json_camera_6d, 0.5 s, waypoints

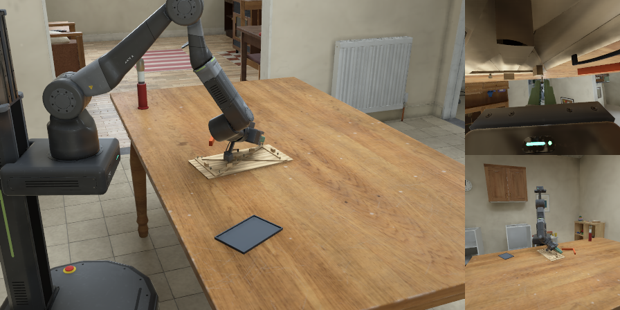R 94 -56 1710, 55 13 83, -79 -24 56, 6. Base. Camera 1420, 0 -92 -39
{"arm": {"position": [0.094, -0.056, 1.710], "rotation": [-0.274, 0.961, 0.027, -0.792, -0.242, 0.560], "gripper": 0.006}, "base": [0.000, 0.000, 0.000]}

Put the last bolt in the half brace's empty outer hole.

{"arm": {"position": [0.093, -0.052, 1.712], "rotation": [-0.261, 0.965, 0.017, -0.798, -0.226, 0.559], "gripper": 0.000}, "base": [0.000, 0.000, 0.000]}
